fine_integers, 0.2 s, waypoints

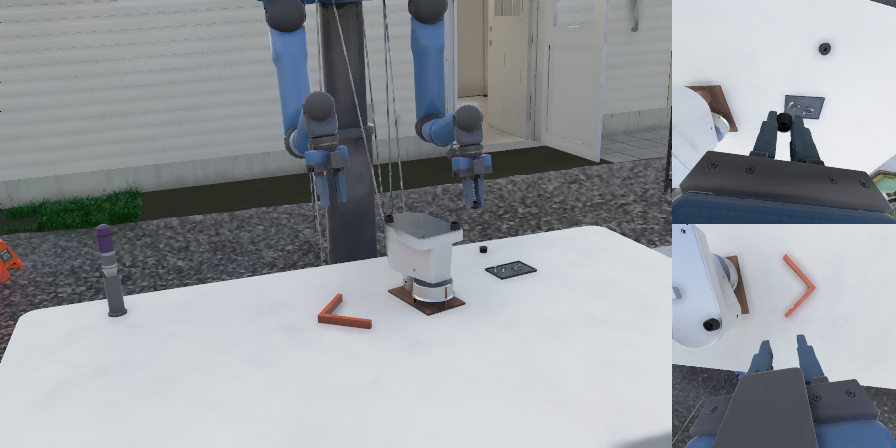R 529 -220 1027, 16 5 -99, 30 -96 0, 36. L 445 194 945, 18 1 -98, -1 100 0, 22. Base. Camera 2085 -599 1480, -92 23 -31, 26 96 -6
52851,-21969,102725,-30678,-4634,-2595,3647,44514,19373,94472,-168,29620,66,2153,0,0,0

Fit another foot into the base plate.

52844,-21971,102729,-30689,-4623,-2596,3647,46013,15149,96844,1241,29658,-221,0,8,-1,0
